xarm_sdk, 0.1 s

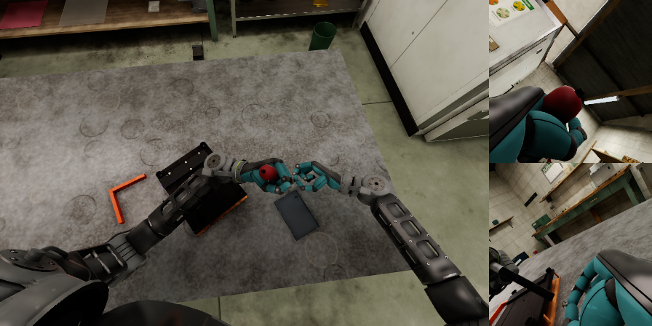R 437 -51 107, -63 70 -34, 74 67 2, 0, tips 18 41 105, 19 54 107, 7 45 63, -10 43 56. L 337 -31 289, -54 -82 18, -77 40 -50, 0, tips 35 -64 103, 20 -38 68, 6 -37 67, -9 -34 61. Base. Camera 211 22 736, 33 14 -93, 40 -92 0
right.set_servo_cartesian([437.0, -50.6, 107.2, 177.2, -70.2, 135.0])
right.set_gripper_position(0)
right.move_thumb(17.9, 40.8, 105.3)
right.move_index(19.4, 53.5, 107.1)
right.move_middle(6.7, 45.1, 63.0)
right.move_ring(-10.3, 43.3, 56.0)
left.set_servo_cartesian([336.6, -31.3, 289.3, -69.8, -57.8, 129.4])
left.set_gripper_position(0)
left.move_thumb(35.3, -64.4, 102.7)
left.move_index(20.1, -38.1, 67.7)
left.move_middle(5.7, -37.0, 67.4)
left.move_ring(-9.4, -34.2, 61.3)
base.move(0.0, 0.0, 0.0)

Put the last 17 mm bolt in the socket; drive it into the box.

right.set_servo_cartesian([435.8, -51.1, 108.3, 189.8, -70.1, 130.2])
right.move_thumb(18.6, 45.3, 102.7)
right.move_index(20.2, 49.4, 104.8)
right.move_middle(6.7, 45.1, 62.9)
left.set_servo_cartesian([337.0, -31.2, 289.8, -70.5, -57.9, 129.9])
left.move_thumb(34.7, -65.7, 102.1)
left.move_index(21.9, -46.0, 57.5)
left.move_middle(6.0, -44.1, 57.5)
left.move_ring(-9.6, -43.1, 55.2)
base.move(0.1, 0.2, 0.0)
